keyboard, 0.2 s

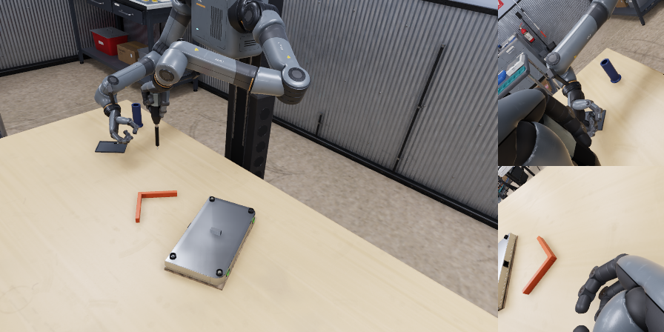R -371 748 1206, 93 28 -25, -37 51 -78, 4, tips 17 32 107, 25 61 109, 6 44 75, -13 40 66. L -249 568 1087, -2 100 3, 69 4 -72, 22, tips 17 -29 123, 25 -66 124, 6 -70 124, -14 -43 57. Base. Camera 848, 5 57 82, 100 -9 0

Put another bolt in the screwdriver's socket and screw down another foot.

R> a16 f3 w11 i1 q1 j8 index 0 -1 0 L> d27 f1 s33 e3 x14
